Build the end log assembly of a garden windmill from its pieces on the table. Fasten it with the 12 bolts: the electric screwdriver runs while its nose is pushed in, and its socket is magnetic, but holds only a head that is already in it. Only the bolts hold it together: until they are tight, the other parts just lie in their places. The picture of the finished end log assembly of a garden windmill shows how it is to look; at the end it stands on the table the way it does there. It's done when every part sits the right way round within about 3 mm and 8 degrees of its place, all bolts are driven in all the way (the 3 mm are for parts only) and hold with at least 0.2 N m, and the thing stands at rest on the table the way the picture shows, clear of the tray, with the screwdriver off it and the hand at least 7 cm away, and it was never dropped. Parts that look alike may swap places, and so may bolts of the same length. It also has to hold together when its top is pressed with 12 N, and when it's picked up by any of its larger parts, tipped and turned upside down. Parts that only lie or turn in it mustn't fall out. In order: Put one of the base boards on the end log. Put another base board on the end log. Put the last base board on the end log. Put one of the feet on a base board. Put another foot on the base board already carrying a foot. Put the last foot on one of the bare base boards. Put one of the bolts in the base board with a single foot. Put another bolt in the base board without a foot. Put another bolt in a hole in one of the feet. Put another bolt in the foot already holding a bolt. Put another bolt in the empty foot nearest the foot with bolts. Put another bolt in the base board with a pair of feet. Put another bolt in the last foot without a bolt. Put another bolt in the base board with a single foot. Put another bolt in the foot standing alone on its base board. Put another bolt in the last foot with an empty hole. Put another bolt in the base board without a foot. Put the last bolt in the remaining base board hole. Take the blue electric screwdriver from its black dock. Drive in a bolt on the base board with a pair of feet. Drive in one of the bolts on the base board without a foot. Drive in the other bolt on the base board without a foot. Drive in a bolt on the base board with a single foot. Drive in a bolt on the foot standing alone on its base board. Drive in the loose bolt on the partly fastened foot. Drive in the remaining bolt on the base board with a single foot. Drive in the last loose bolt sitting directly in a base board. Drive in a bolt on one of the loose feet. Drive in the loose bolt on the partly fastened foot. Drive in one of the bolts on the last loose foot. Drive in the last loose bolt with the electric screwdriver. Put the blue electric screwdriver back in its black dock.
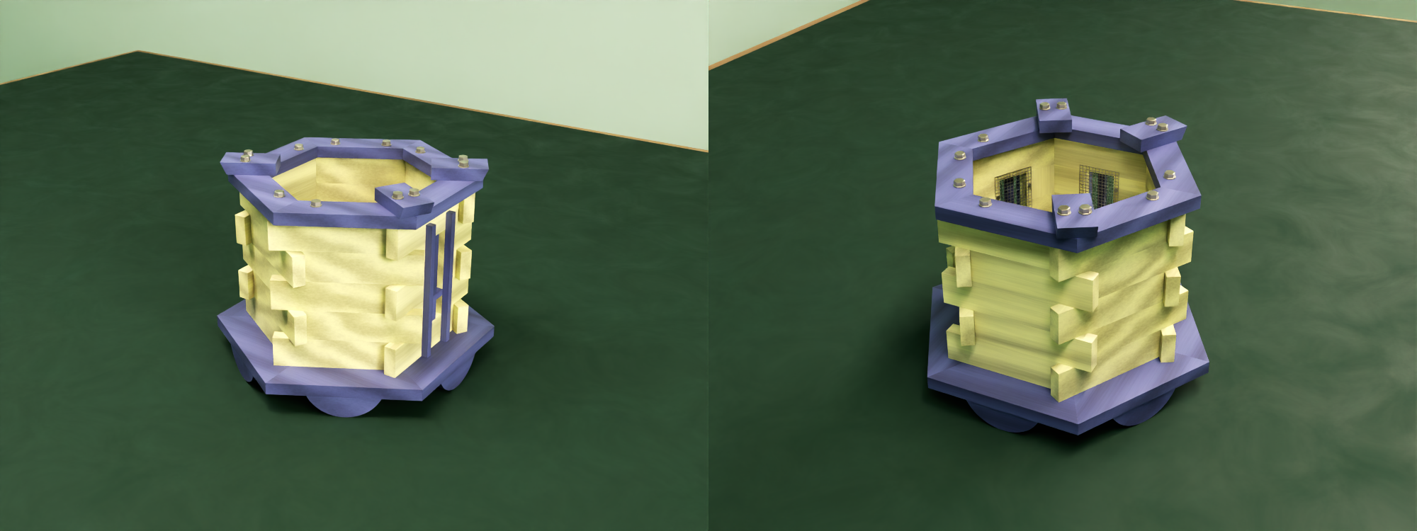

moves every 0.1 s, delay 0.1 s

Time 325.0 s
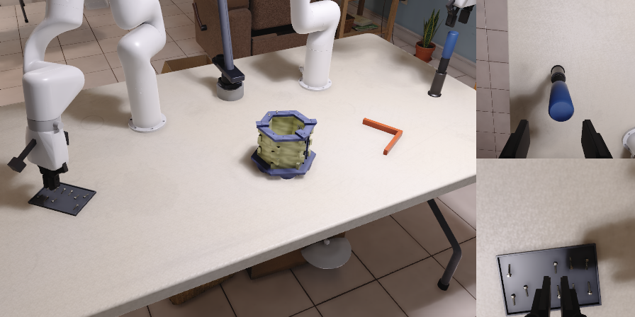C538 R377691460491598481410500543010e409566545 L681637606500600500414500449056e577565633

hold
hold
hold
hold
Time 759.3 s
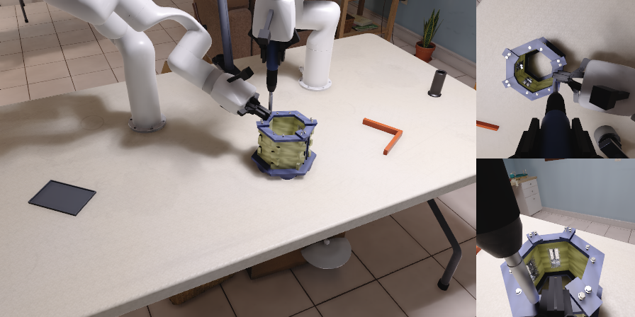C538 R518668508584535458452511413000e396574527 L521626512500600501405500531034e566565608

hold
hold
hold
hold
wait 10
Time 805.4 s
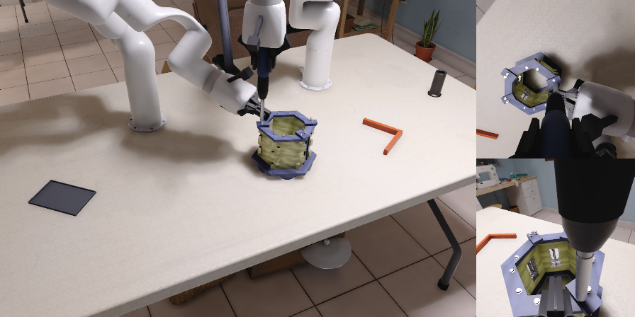C538 R518668508584535458452511413000e396574527 L515626501500600500405500531034e564569596

hold
hold
L500506500
hold
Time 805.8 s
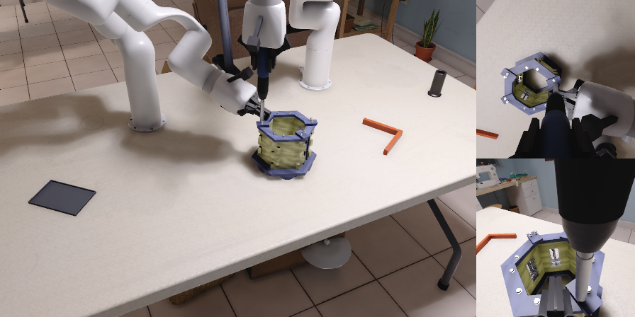C538 R518668508584535458452511413000e396574527 L514626501500600500405500531034e564570595

L500507500
hold
hold
L501507500
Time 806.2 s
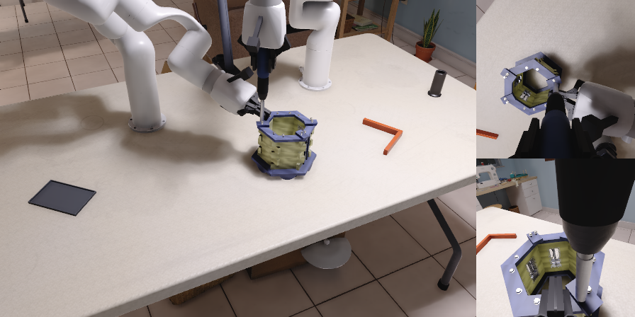C538 R518668508584535458452511413000e396574527 L514626501500600501405500531034e564570595

hold
hold
L500507501
hold
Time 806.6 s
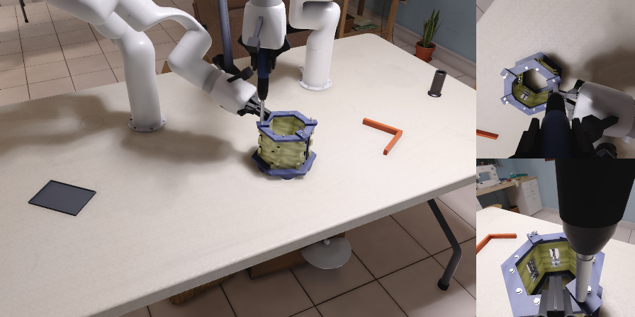C538 R518668508584535458452511413000e396574527 L515627501500600501405500531034e564570595

L500507500
hold
L500507500
hold
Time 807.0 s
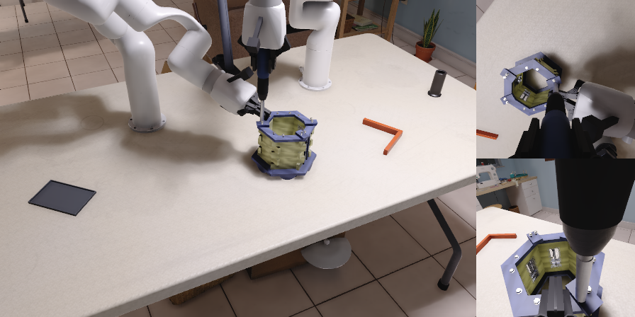C538 R518668508584535458452511413000e396574527 L514627501500600501405500531034e564570595

hold
hold
L501507500
hold
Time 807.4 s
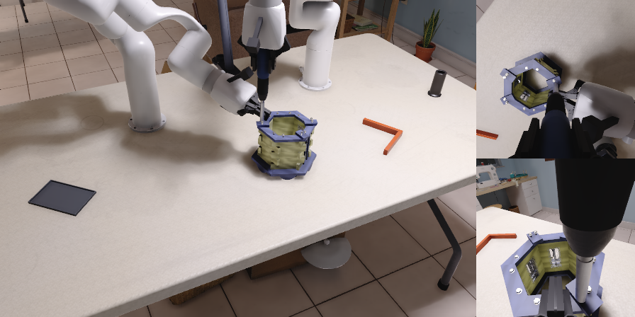C538 R518668508584535458452511413000e396574527 L514627501500600500405500531034e564570595

hold
L500507500
hold
L500507500
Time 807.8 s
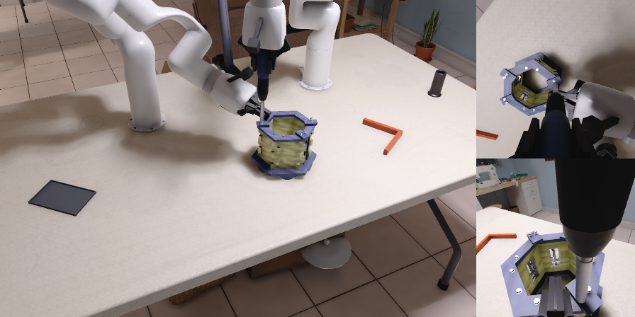C538 R518668508584535458452511413000e396574527 L515627501500600501405500531034e564570595

hold
hold
hold
hold
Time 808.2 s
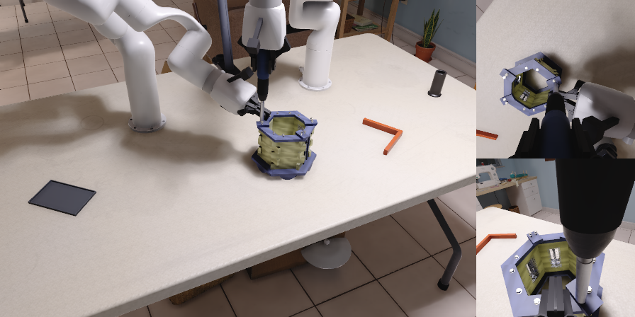C538 R518668508584535458452511413000e396574527 L514627501500600501405500531034e564570595

hold
hold
L500507500
hold
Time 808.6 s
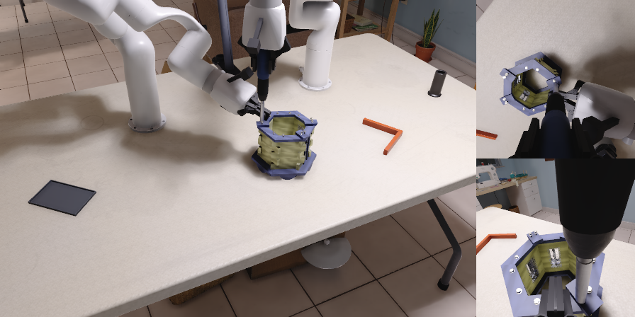C538 R518668508584535458452511413000e396574527 L515627501500600501405500531034e564570595

hold
hold
hold
hold
